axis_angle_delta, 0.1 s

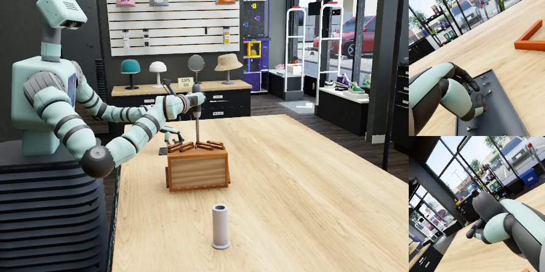R 558 -104 304, 14 99 -3, 99 -13 1, 0, tips 11 46 98, 17 27 97, 5 35 64. L 504 188 19, 15 -34 -93, -99 -6 -13, 0, tips 14 -30 91, 16 -49 92, 5 -37 63. Base. Camera 354 -1507 543, 16 95 -27, 99 -17 -3

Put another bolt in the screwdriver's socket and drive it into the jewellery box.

right position: 0.1 0.0 -0.3; rotation: 0.15 0.96 -0.22 0.2; thumb: 0.9 1.2 -0.6; index: 0.2 -1.0 -0.8; middle: 0.0 0.1 -0.2
left position: 0.1 0.0 0.0; gripper: 0.0; thumb: 0.0 0.0 0.0; index: 0.0 0.1 0.0; middle: 0.0 0.0 0.0
base: 0.0 0.0 0.0
